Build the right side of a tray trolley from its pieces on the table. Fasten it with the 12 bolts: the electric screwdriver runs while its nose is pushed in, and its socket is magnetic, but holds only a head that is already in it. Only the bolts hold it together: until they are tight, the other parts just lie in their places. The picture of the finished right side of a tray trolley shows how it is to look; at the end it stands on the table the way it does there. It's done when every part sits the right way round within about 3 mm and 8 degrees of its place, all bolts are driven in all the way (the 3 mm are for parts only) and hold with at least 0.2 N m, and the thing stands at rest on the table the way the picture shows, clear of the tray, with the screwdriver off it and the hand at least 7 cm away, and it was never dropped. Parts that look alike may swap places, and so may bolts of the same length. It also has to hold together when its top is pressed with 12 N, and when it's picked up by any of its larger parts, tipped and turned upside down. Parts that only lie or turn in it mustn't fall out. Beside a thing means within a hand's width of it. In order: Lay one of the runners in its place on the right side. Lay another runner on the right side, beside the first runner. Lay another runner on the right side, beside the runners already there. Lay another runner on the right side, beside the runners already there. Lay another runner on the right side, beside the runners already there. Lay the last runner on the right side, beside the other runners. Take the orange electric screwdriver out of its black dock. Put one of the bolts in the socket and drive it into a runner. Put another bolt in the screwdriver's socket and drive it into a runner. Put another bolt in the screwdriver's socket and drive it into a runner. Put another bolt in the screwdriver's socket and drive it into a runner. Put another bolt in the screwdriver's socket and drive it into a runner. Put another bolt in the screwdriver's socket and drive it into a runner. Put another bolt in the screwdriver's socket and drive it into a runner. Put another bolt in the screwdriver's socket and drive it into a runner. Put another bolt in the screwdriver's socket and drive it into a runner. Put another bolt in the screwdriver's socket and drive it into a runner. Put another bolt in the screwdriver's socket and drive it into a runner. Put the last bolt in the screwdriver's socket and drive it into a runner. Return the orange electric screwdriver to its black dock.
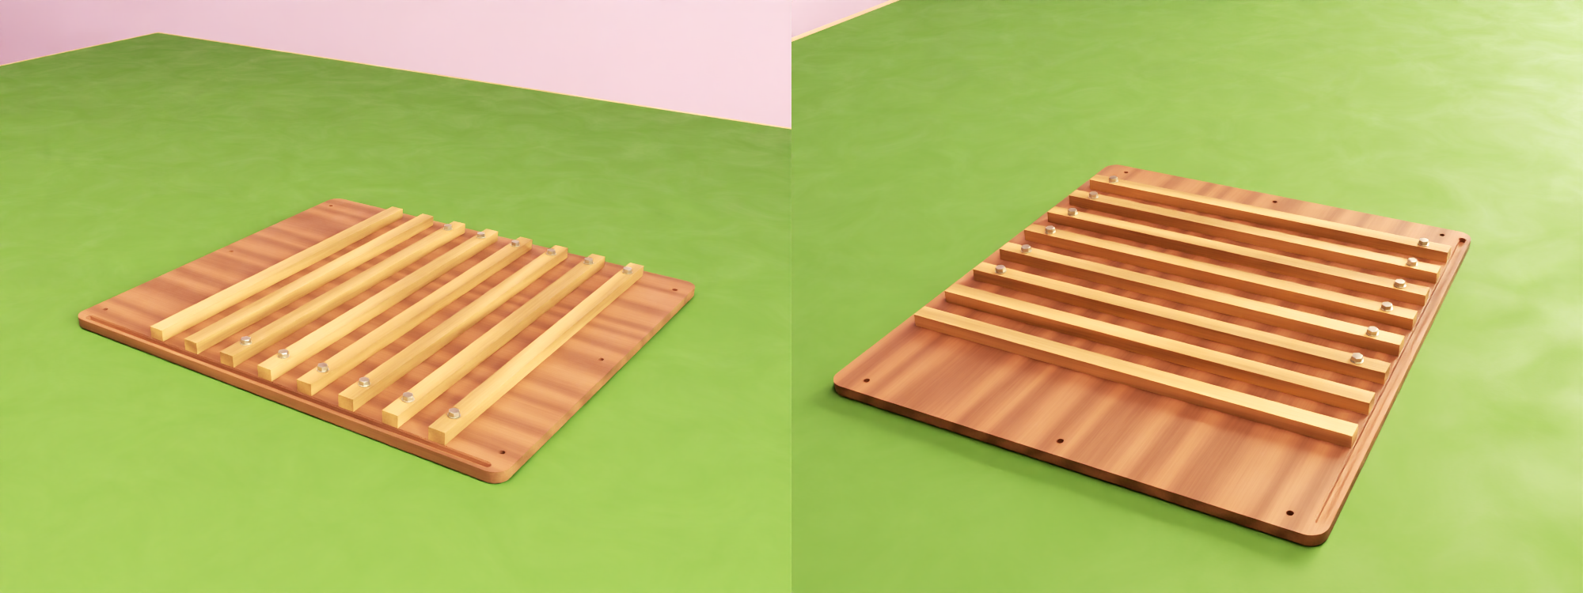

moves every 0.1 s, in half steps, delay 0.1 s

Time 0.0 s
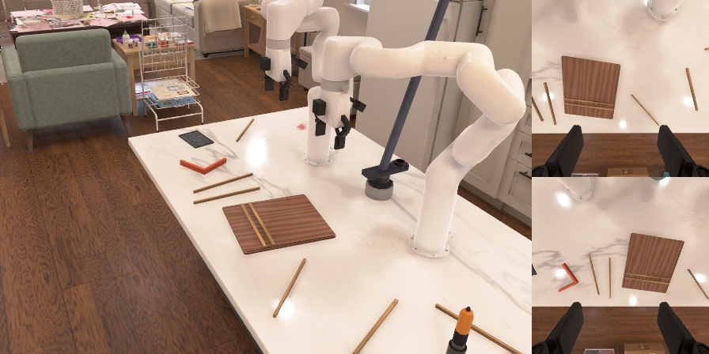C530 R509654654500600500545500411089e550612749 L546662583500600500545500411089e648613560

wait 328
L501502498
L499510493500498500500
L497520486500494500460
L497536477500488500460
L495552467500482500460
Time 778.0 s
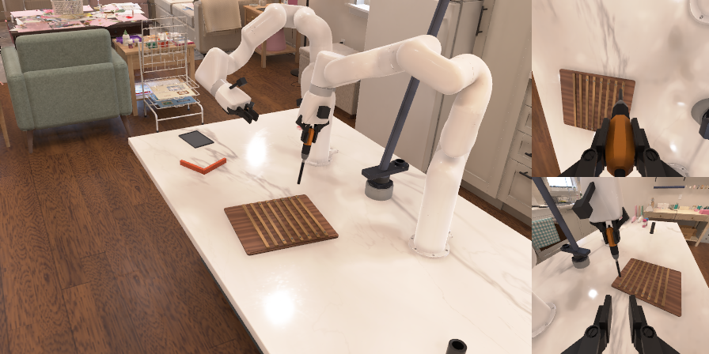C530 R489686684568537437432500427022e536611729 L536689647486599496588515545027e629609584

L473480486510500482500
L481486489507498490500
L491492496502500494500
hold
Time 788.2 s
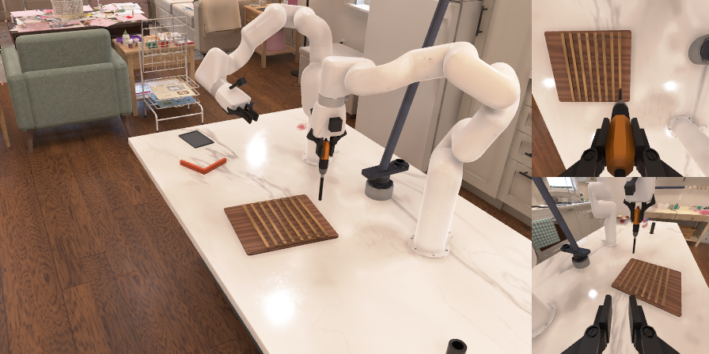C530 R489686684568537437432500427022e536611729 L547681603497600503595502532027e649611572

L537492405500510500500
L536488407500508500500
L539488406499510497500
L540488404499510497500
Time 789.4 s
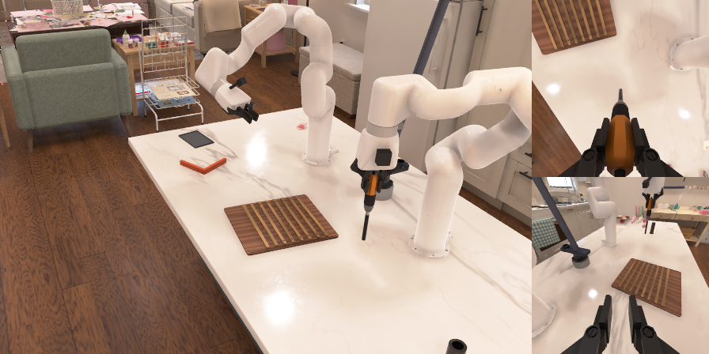C530 R489686684568537437432500427022e536611729 L572675543498600503600501509027e675624566

L537486405498510499500
L533490408499510497500e497502488
L534490406500508500500
L534490406500510500500
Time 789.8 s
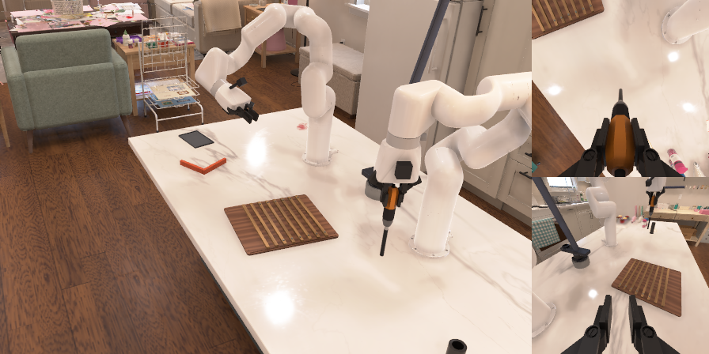C530 R489686684568537437432500427022e536611729 L580673522499600503600501502027e676625565

L535490404498510499500
L535490404498510499500
L538490403498510499500
L539490406500508500500
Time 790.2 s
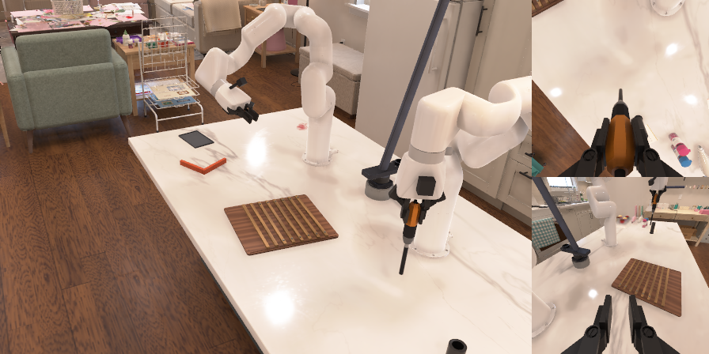C530 R489686684568537437432500427022e536611729 L589671499499600504600501494027e672624560

L536490407500510500500e481498472
L537488405498510499500
L537486405498510499500
L535484404497510501500
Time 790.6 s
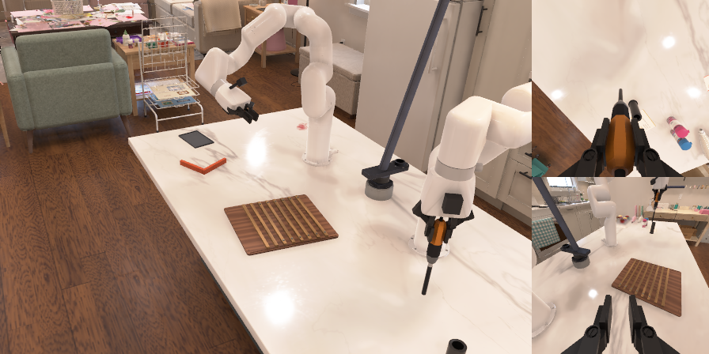C530 R489686684568537437432500427022e536611729 L596669481500600504599501487027e668623556

L537488405500508500500
L533494410500508500500
L527500422498508499500
L521508437498506499500
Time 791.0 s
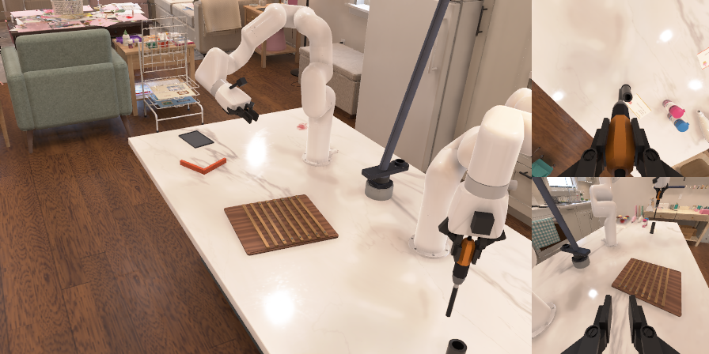C530 R489686684568537437432500427022e536611729 L604668459500600504598501480027e660625544

L513512455498506499500
L507514475
L505512489
L499508497
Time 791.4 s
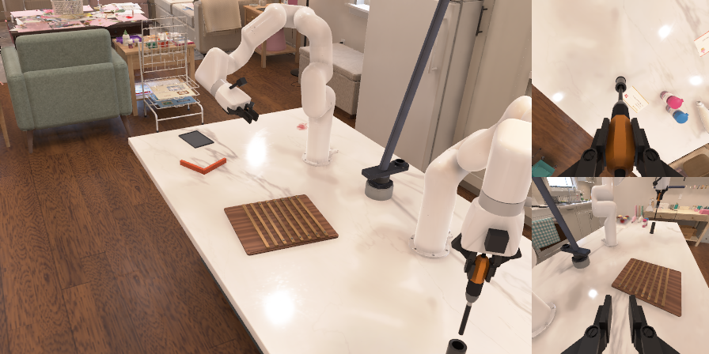C530 R489686684568537437432500427022e536611729 L607670452500600504597501477027e659627539

hold
hold
hold
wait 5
L500504500
